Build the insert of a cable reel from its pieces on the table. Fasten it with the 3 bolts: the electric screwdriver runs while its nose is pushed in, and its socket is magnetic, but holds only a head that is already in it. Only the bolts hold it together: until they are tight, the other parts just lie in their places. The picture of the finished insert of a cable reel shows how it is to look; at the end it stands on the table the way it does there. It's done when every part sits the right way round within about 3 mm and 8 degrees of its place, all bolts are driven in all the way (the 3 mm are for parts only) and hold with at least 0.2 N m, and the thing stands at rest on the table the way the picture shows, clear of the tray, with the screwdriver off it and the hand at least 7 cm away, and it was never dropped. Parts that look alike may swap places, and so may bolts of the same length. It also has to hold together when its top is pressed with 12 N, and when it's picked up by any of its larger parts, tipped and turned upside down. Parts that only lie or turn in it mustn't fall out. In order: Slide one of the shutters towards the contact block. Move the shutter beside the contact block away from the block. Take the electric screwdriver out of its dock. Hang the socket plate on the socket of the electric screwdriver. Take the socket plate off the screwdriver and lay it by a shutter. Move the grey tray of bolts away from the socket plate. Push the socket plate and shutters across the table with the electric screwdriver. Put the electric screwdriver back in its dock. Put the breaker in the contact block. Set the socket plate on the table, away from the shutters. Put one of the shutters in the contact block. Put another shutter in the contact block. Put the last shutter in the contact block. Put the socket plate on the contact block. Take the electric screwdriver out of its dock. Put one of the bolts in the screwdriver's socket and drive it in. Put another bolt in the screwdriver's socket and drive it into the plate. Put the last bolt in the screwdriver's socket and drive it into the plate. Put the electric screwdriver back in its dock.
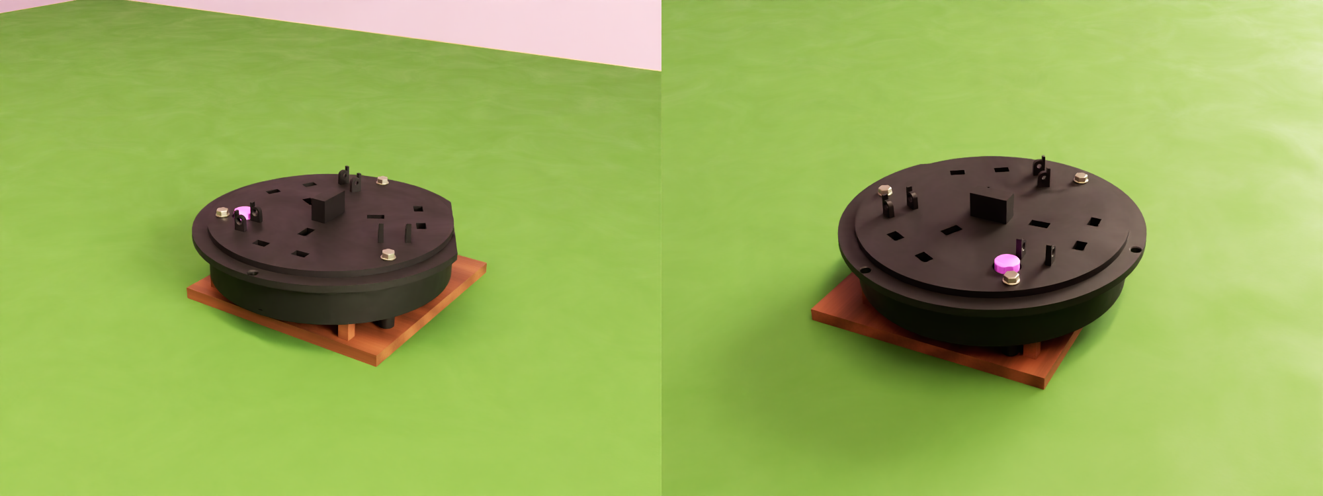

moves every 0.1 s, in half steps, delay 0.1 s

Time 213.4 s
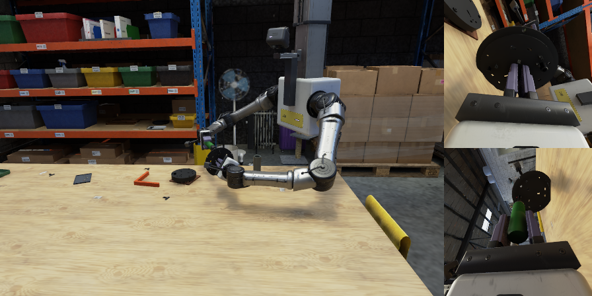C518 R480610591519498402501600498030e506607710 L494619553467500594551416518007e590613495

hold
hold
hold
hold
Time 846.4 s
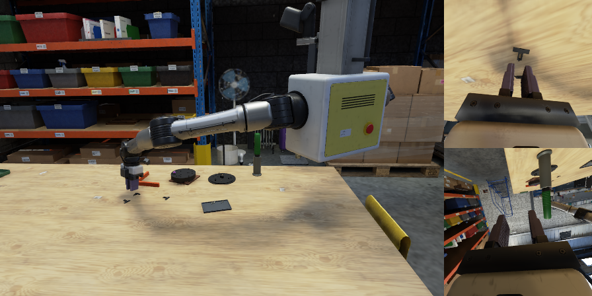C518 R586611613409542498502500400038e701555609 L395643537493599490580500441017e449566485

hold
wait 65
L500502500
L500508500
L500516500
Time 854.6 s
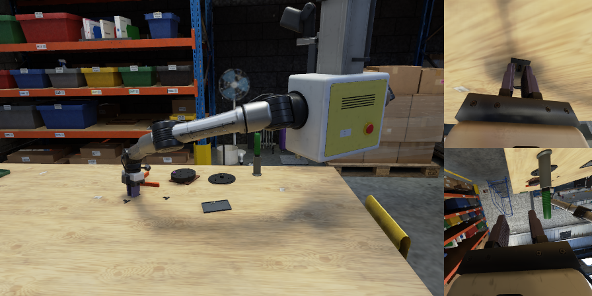C518 R586611613409542498502500400038e701555609 L395651536493599490581500441014e449570487

L500500500500500500497
L500500500
L500500500500500500497
hold
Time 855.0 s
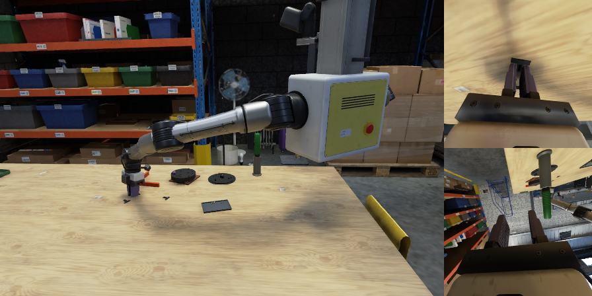C518 R586611613409542498502500400038e701555609 L395651536493599490581500441009e449570487

hold
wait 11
L501494498
L501486498
L507478506500504500500
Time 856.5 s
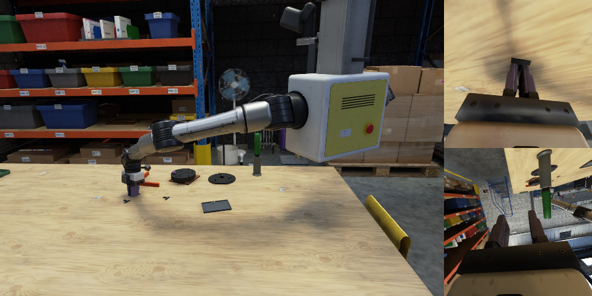C518 R586611613409542498502500400038e701555609 L396650536493599490581500441009e449569487

L519474515501508498500e496478493
L536472528501514498500
L552472539501520498500
L568478549503526497500
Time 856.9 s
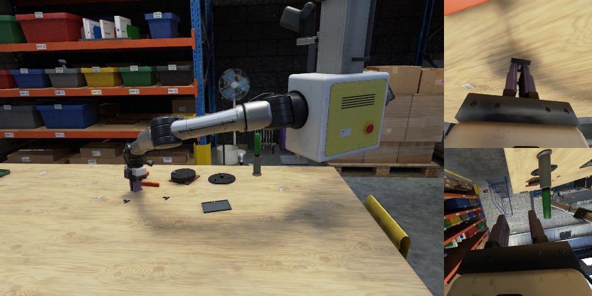C518 R586611613409542498502500400038e701555609 L401644541493599491576500435009e448564484

L578482556503532495500
L581484559503534497500
L581482559503532497500
L581482559503532495500e499492518
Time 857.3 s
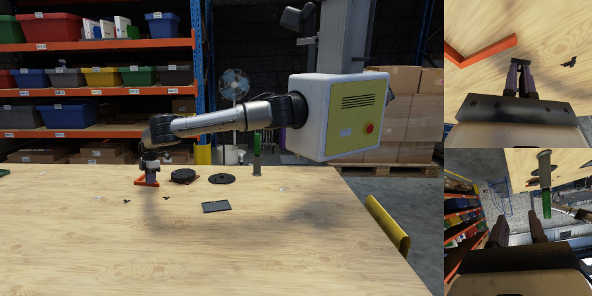C518 R586611613409542498502500400038e701555609 L417640552493600495559500419009e448563485

L581484559502534494500
L581484561502534494500
L579484561502532494500
L580484559502532494500
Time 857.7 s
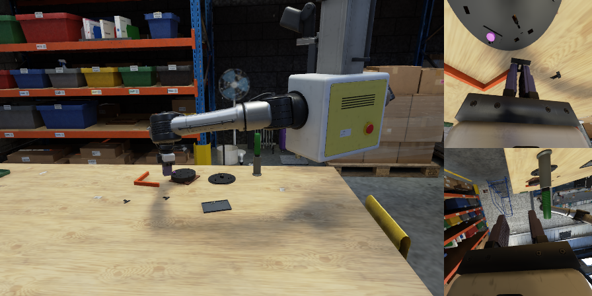C518 R586611613409542498502500400038e701555609 L435636565496600498538499407009e449563491

L576488556502530494500e505496543
L566496549501526496500
L554504539501522496500
L534510526501514498500
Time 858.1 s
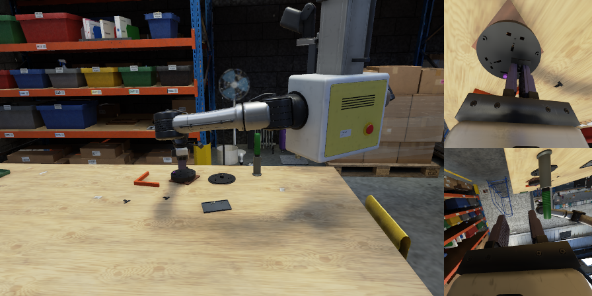C518 R586611613409542498502500400038e701555609 L450635576499600499518499402009e450563500

L519516513501508498500
L507516506
L501514502
L500508500
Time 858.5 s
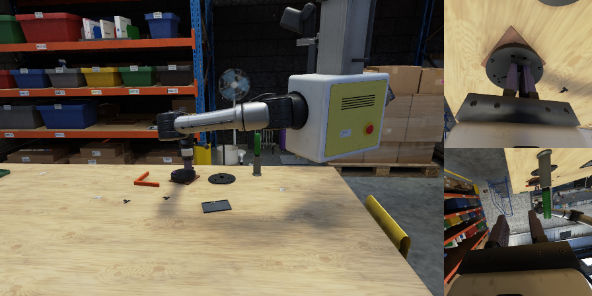C518 R586611613409542498502500400038e701555609 L454638579500600499512499401009e451565502

L500504500
hold
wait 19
L500502500
L498504499
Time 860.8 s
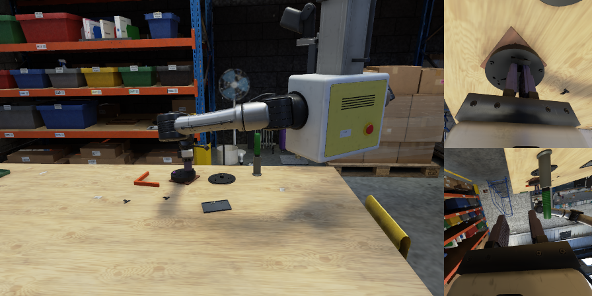C518 R586611613409542498502500400038e701555609 L454638579500600499512499401009e451565502

L498506501500502500500
L498508501
L496508501
L496508499
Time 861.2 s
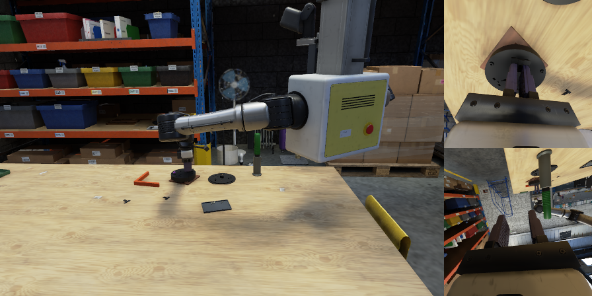C518 R586611613409542498502500400038e701555609 L453640579500600499511500401009e451566503

L498506499
L500504500
L500502500
hold
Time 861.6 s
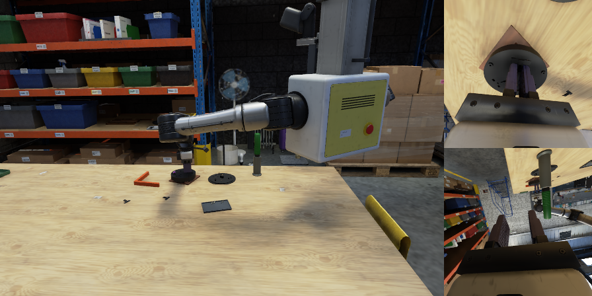C518 R586611613409542498502500400038e701555609 L453641579500600499511499401009e451566503

hold
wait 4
L500504500
L500508500
L500508500
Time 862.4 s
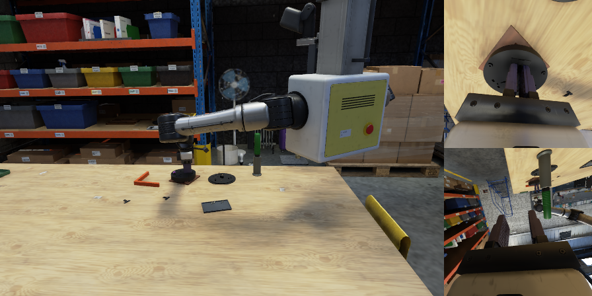C518 R586611613409542498502500400038e701555609 L453642579500600499511499401009e451567503

L500506500
hold
L498502499
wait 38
L498502499500502500507
hold
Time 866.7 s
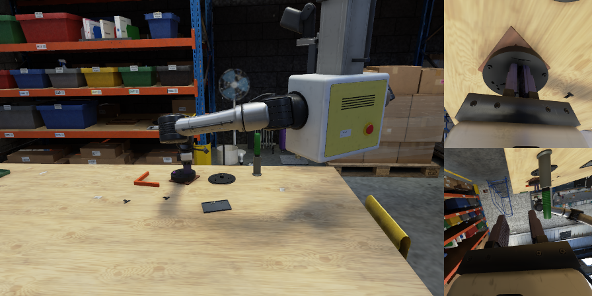C518 R586611613409542498502500400038e701555609 L453643579500600500511500401009e451567503

hold
hold
hold
L499500502
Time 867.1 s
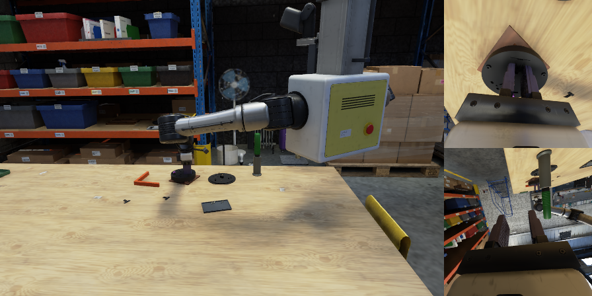C518 R586611613409542498502500400038e701555609 L452643579500600500510500401015e451567503

L499498502
L499490502
L498480499
L488474491501502502500
L475474479499506502500
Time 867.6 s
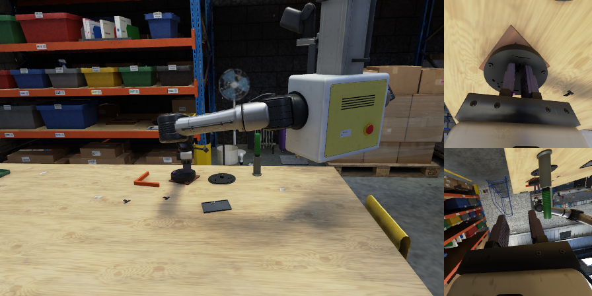C518 R586611613409542498502500400038e701555609 L452640579500600500510500401016e451565501

L458480464499512502500
L440488453499518502500e491482458
L428498445501522504500
L423504440501524504500
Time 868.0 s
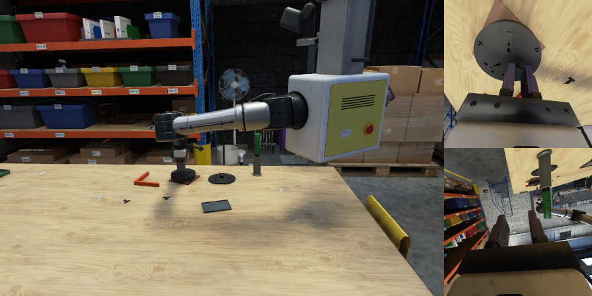C518 R586611613409542498502500400038e701555609 L442636571498600500500500400016e449562493

L422508436501524504500
L422504438501524504500
L420504437499524504500
L420504437501524504500
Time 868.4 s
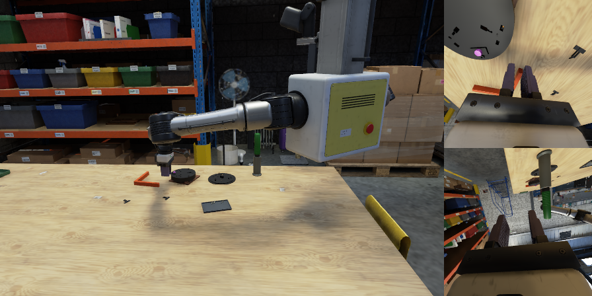C518 R586611613409542498502500400038e701555609 L425637558495600501482500402016e448562483

L422504438501524504500e499490467
L422504438501524504500
L421504439501524504500
L422504438503524505500
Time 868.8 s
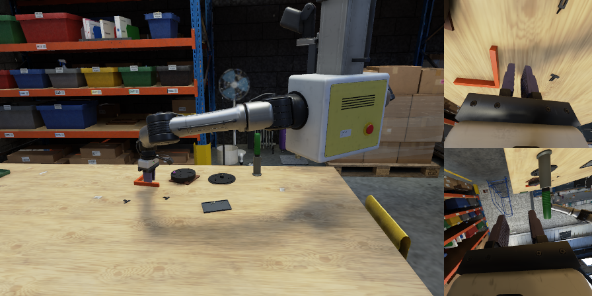C518 R586611613409542498502500400038e701555609 L408638544492600503465500406016e448561476

L425508440501524504500
L428508443501522504500
L438512452501518504500
L452514464501514504500
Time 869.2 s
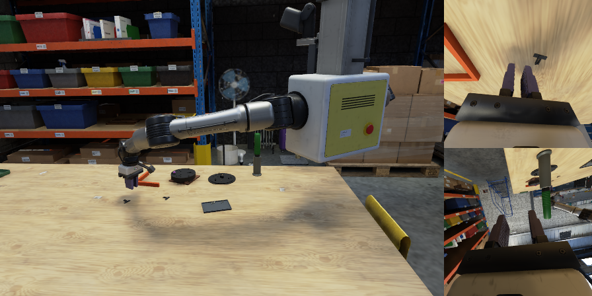C518 R586611613409542498502500400038e701555609 L392640532490599506450500414016e448563474

L471516478501508502500
L486514490
L497510497500502500500
L500504500
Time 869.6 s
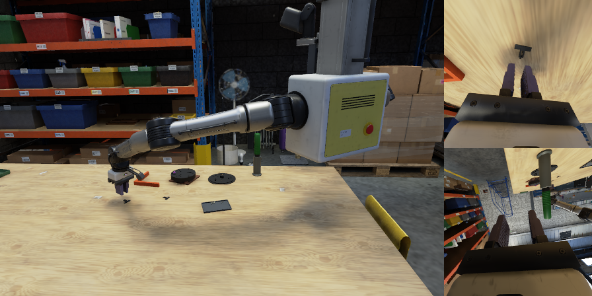C518 R586611613409542498502500400038e701555609 L386643528490599507445500416016e448565476

hold
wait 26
L500502500
L501508498
L501516498
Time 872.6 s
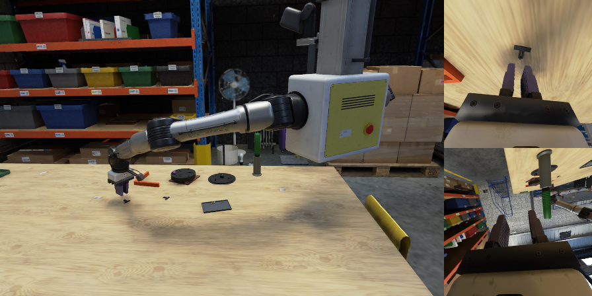C518 R586611613409542498502500400038e701555609 L386643528490599507445500417016e448565476

L501522496
L501526496
L501526496
L501522498
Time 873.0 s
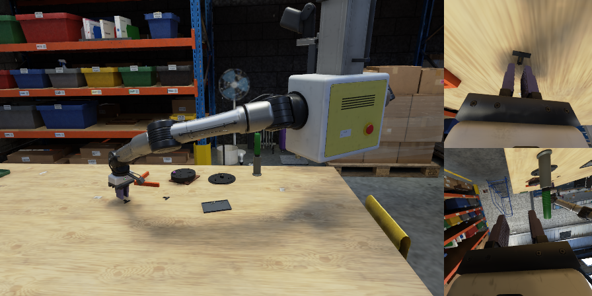C518 R586611613409542498502500400038e701555609 L387648527490599507445500417016e449568477

L500512500
L500506500
Le499494504
hold
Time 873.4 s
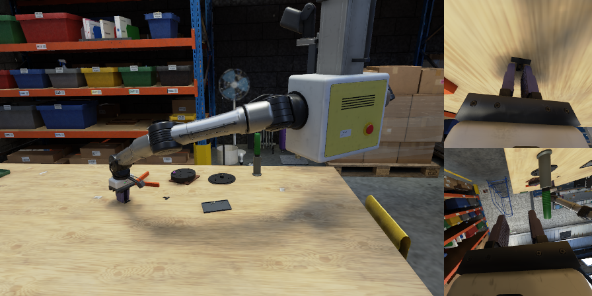C518 R586611613409542498502500400038e701555609 L387651527490599507445500417016e449568478

hold
L500500500500500500497
hold
L500500500500500500497
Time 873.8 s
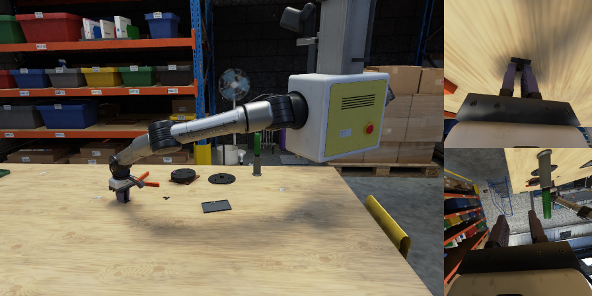C518 R586611613409542498502500400038e701555609 L387651527490599507445500417012e449568478

L500500500500500500497
hold
hold
hold
L501500498500500500497
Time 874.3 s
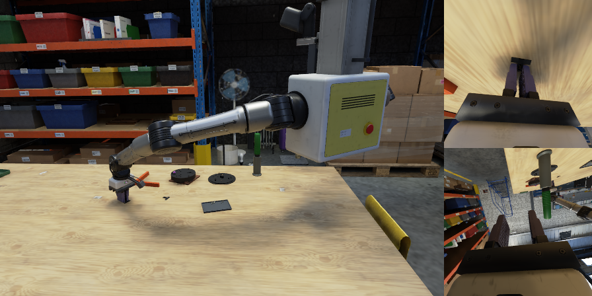C518 R586611613409542498502500400038e701555609 L387651527490599507445500417009e449568478

hold
L500500500
hold
hold
hold
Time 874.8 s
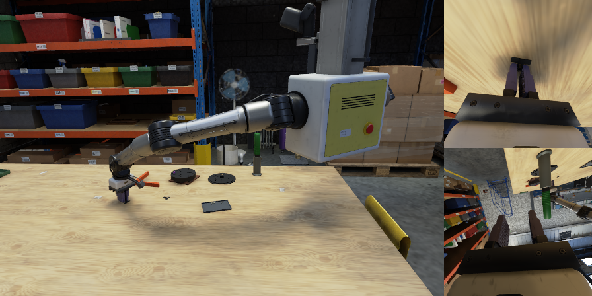C518 R586611613409542498502500400038e701555609 L387651527490599507445500417008e449568478

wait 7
L500496500
L501490498
L504482501500504500500
L512476509498510499500
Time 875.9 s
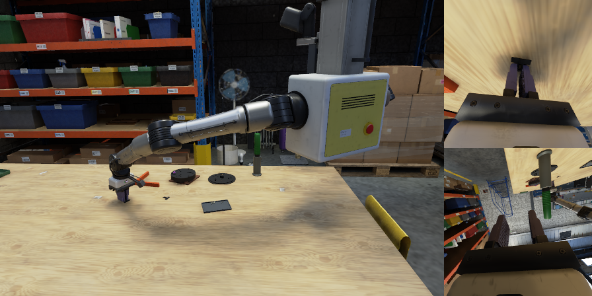C518 R586611613409542498502500400038e701555609 L387649527490599507444500417008e449567477

L527472524498518499500
L544472537498528499500
L560474547499540498500
L571478558497548497500
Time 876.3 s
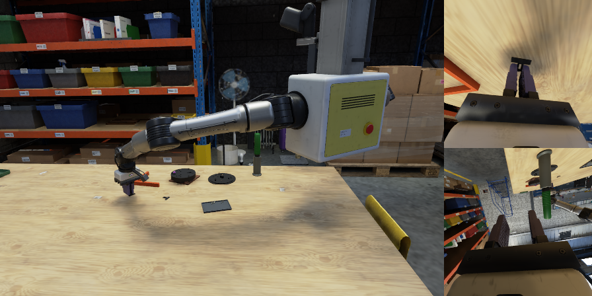C518 R586611613409542498502500400038e701555609 L396643534492599508428499430008e448563474

L578482564497554497500
L579486567497556497500
L580490565495556497500e498494524
L580492565495556497500
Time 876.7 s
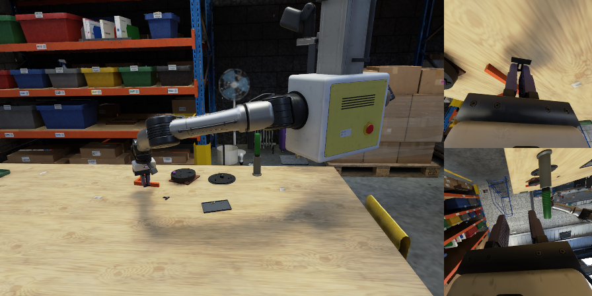C518 R586611613409542498502500400038e701555609 L413640547496600507407499464008e448562477

L581490569497556497500
L579486567496554499500
L579484567496554499500
L578484564494554500500
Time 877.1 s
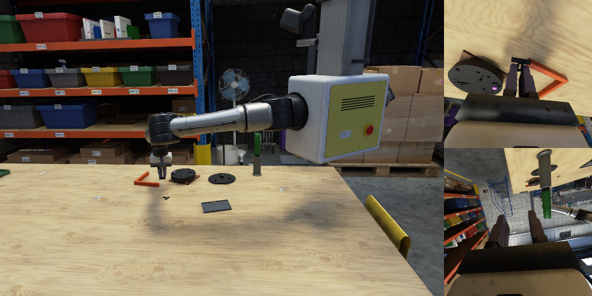C518 R586611613409542498502500400038e701555609 L430637562500600505400499504008e448562485

L571488558496550501500e504496553
L561496550496542499500
L546506537498532499500
L529516522498522499500
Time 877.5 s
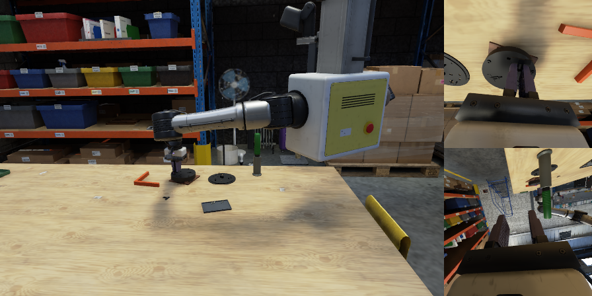C518 R586611613410543498502500400038e701555609 L443636572500600501407500536008e449562495

L516516510500512500500
L503514503
L500508500
hold
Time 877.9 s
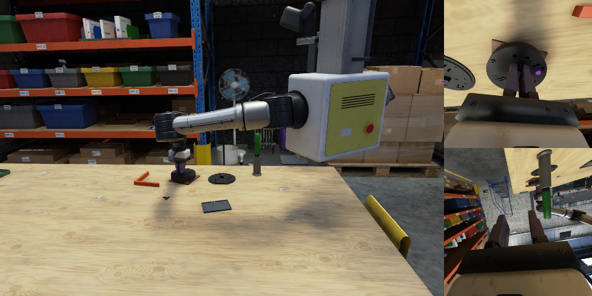C518 R586611613409543498502500400038e701555609 L445639574500600501409500541008e450564497

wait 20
L500502500
L500504500
L499506502
L499508502
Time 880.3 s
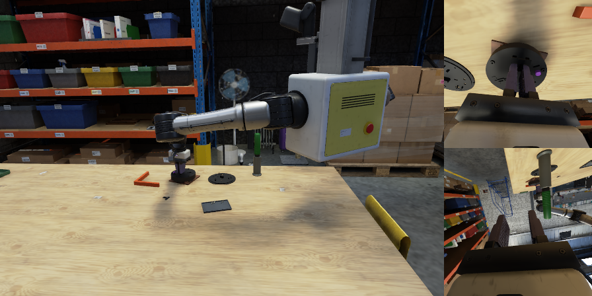C518 R586611613409542498502500400038e701555609 L445639574500600501409500540008e450564497

L500508500499500502500
L500508500
L500506500
L498504499
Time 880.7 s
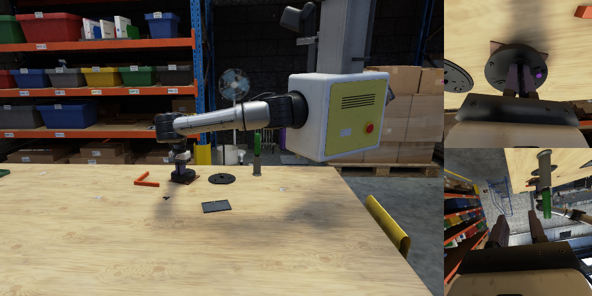C518 R586611613409542498502500400038e701555609 L445641574499600501409499540008e450565497

L498502499502500501500
hold
L500500500
hold
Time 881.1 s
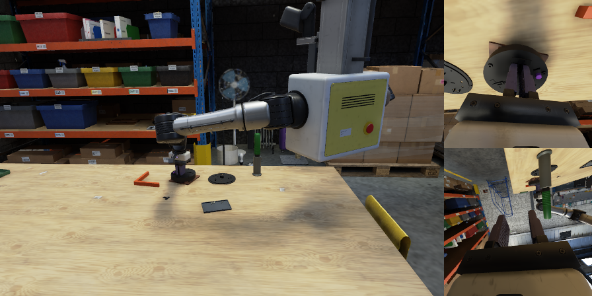C518 R586611613409542498502500400038e701555609 L445641574499600502409498540008e450565497

hold
hold
hold
hold
hold
L499500502
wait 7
L502500501
hold
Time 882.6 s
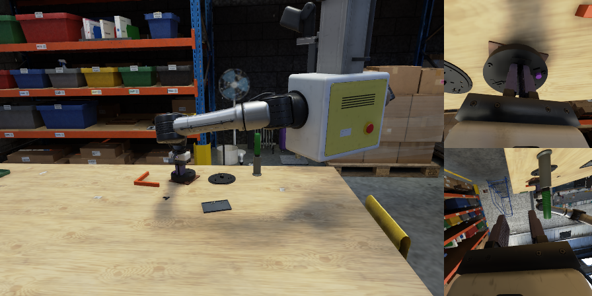C518 R586611613409542498502500400038e701555609 L445641574499600502409498540008e450565497

hold
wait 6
L500502500
L500504500
L500506500
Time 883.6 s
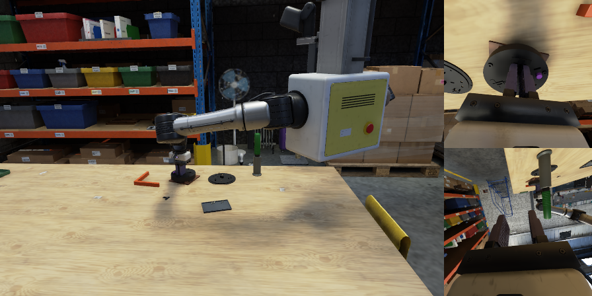C518 R586611613409542498502500400038e701555609 L445642574499600502409498540008e450565497

L500504500
L500502500
L500502500
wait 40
L500502500500500500507
hold
hold
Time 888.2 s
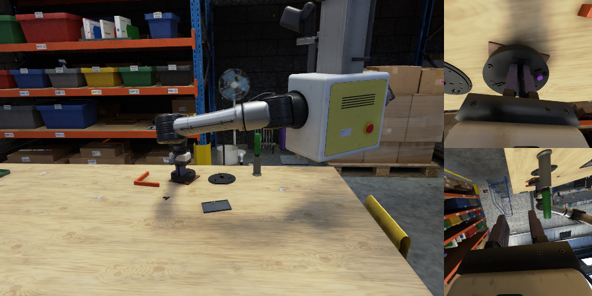C518 R586611613409542498502500400038e701555609 L445642574499600502409499540008e450565498

hold
hold
hold
L502500499
L502496499
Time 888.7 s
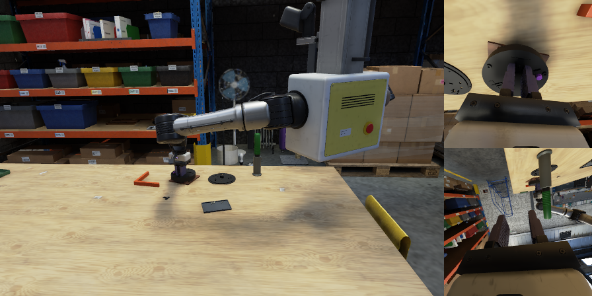C518 R586611613409542498502500400038e701555609 L445642574499600502409499540015e450565498

L501490498500498500500
L498480499500496500500
L496474493500488500504
L493474480502476499500
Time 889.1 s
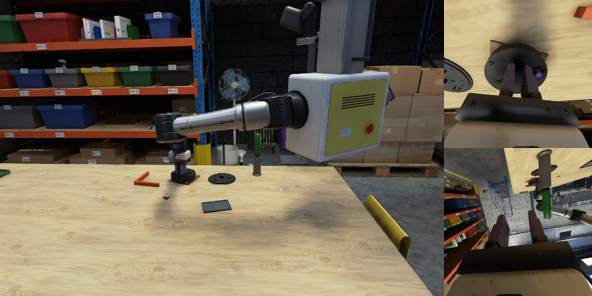C518 R586611613409542498502500400038e701555609 L445639574499600502407498537015e450564496

L489480462502462499500
L483490446504446499500
L480500437504436499497e494486438
L477506432504428499500
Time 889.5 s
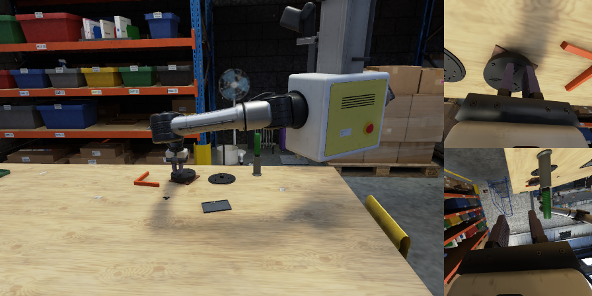C518 R586611613409542498502500400038e701555609 L441636563499600504400499500019e448561485

L477508432506426500500
L476508429506426502500
L474508429504426501500
L473508431504424501500
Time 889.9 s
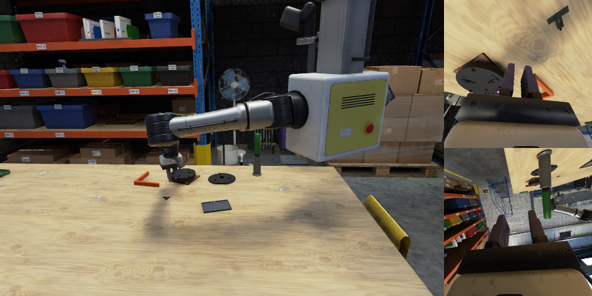C518 R586611613409542498502500400038e701555609 L436638548495600507415499448016e448560471

L474508433503426503500
L476510436503432503500
L480514443503442503500
L483516454503454503500
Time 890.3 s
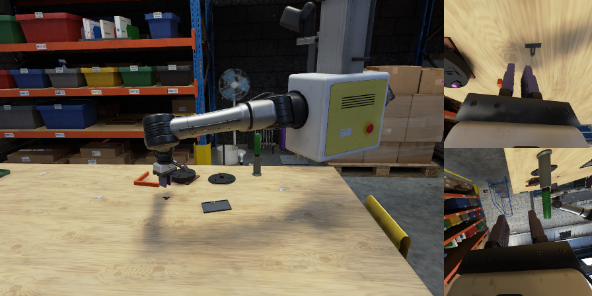C518 R586611613409542498502500400038e701555609 L431640534490599505450500413016e450558460

L489516470501470502500
L495516486500484500500
L499512496500494500500
hold
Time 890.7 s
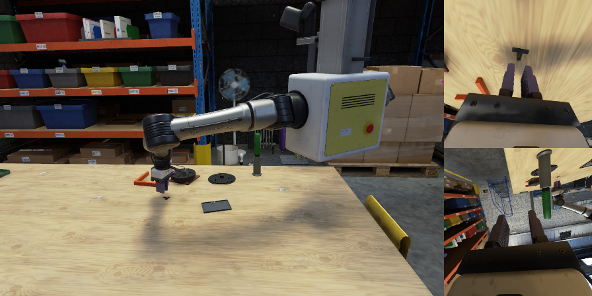C518 R586611613409542498502500400038e701555609 L429643530488599505464500407016e450559458

hold
hold
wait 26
L500502500
L498506499
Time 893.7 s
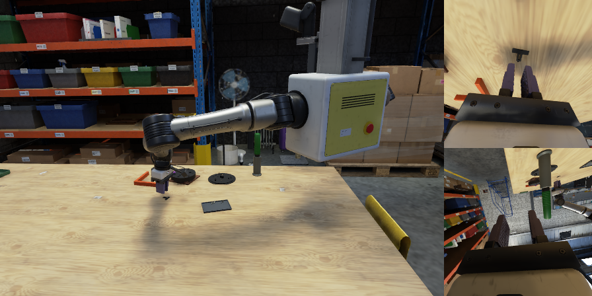C518 R586611613409542498502500400038e701555609 L429643530488599505463500407016e450559458

L498514501
L498522501
L500526500
L501524498
